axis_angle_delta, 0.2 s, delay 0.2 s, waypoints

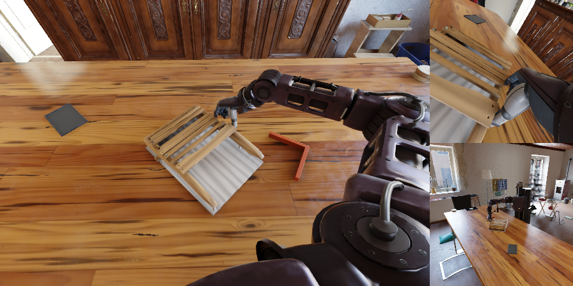R 492 -229 55, -9 22 -97, 93 36 -1, 52, tips 10 -5 104, 12 82 106, 5 37 63, -8 34 55, -17 32 50. Base. Head -24 53. Camera 119 -34 511, 55 -24 -80, -41 -91 0

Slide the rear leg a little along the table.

position: -0.4 0.6 -0.2; rotation: 0.28 0.53 0.80 0.4; gripper: 5.2; thumb: 0.6 0.0 0.0; index: 0.2 0.3 -0.1; middle: 0.0 0.0 0.0; ring: 0.0 0.0 0.0; little: 0.0 0.0 -0.1
base: 0.0 -0.1 0.0
